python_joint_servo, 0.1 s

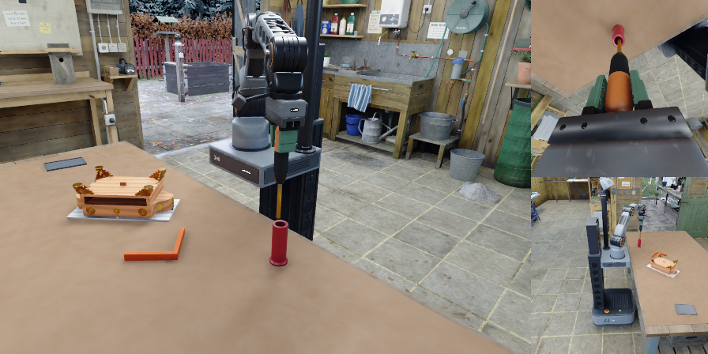R joints -57 35 68 0 78 79, 357 456 314, 0 -1 -100, -37 -93 1, 33. Torso joints 500. Base. Camera 905 980 549, -64 -67 -39, -73 68 3
arm.servo_j([-0.994, 0.605, 1.187, 0.003, 1.354, 1.378])
arm.gripper.move(0.033)
torso.move(0.500)
base.move(0.000, 0.000, 0.000)

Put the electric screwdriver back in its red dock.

arm.servo_j([-1.001, 0.613, 1.189, 0.004, 1.343, 1.376])
arm.gripper.move(0.020)
